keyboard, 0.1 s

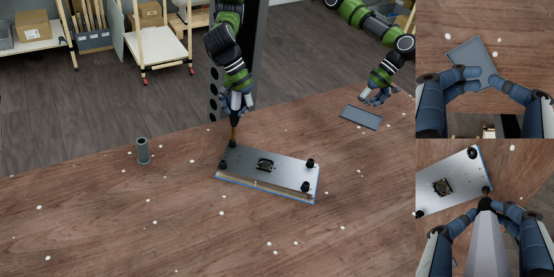R 102 730 922, 0 100 0, -83 1 56, 18, tips 0 -17 145, 12 17 145, -12 19 145. L 618 829 1093, 0 100 0, -93 0 -36, 9, tips 0 14 130, 12 -12 131, -12 -12 131. Base. Camera 1683, 1 68 73, 100 -2 0

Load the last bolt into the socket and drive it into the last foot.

R> x15
